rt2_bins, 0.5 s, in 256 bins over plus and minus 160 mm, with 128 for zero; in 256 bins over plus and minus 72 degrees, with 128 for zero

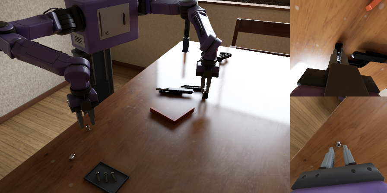R 460 -415 48, 0 1 -100, 28 96 1, 30. L 621 110 36, 1 0 -100, -82 -58 -1, 13. Camera 1121 -757 600, -61 59 -53, 70 71 -1

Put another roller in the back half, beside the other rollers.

0 128 128 128 128 128 128 174 128 128 126 128 128 128 255
